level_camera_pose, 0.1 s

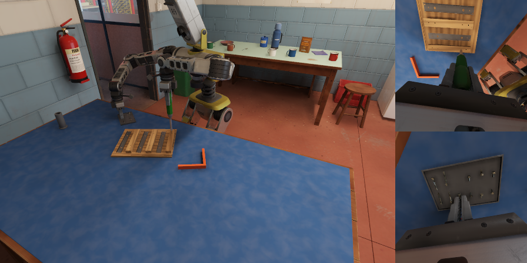R -501 718 1276, 0 100 0, 47 0 -89, 4. L -153 510 1061, 0 100 -1, 19 1 98, 28. Base. Camera 734, 0 55 84, 100 1 0
R375680569500600500547500411004 L462627515500600499519501598028 B500500500

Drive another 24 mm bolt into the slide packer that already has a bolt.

R375679569500600500547500411007 L462628515500600499519501598000
